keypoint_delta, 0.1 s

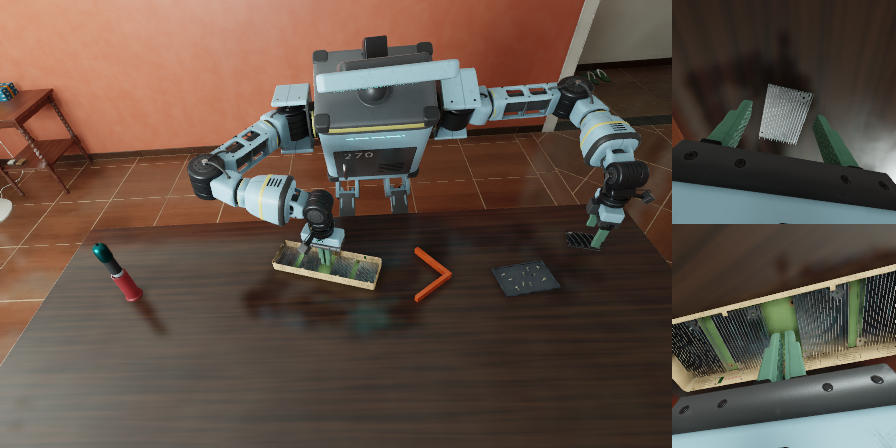R -96 855 736, 0 100 1, -95 0 31, 5. L 682 850 782, 0 100 0, -30 0 -95, 76. Base. Camera 887, -6 69 72, 100 8 0

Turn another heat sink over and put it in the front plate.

R498506500504500498496500501 B500500500
